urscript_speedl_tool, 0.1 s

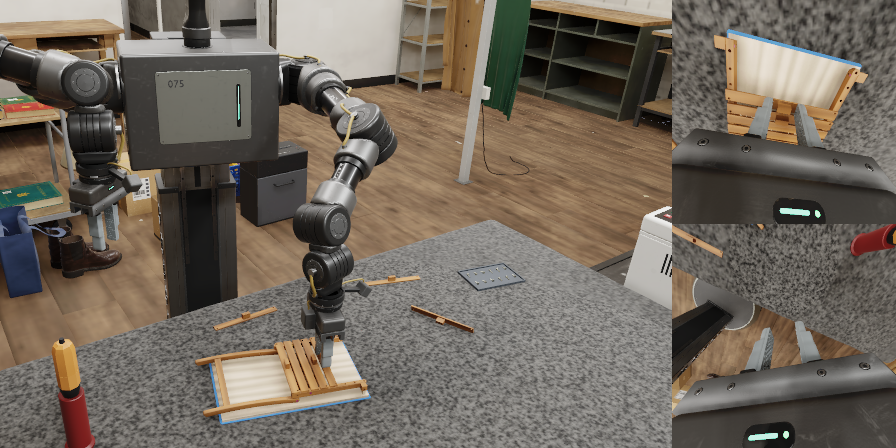R -400 557 1023, -1 100 0, -28 0 -96, 32. L 14 784 996, 0 100 0, 29 0 -96, 32. Base. Camera 829, 2 44 90, 100 -5 0

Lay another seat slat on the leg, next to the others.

speedl(in_tool([0.000, 0.000, 0.000, 0.00, 0.00, 0.00]), a=5) # right
rq_move(182) # right
speedl(in_tool([0.000, -0.011, -0.062, 0.00, 0.00, 0.00]), a=5) # left
rq_move(182) # left
set_base([0.000, 0.000, 0.00])
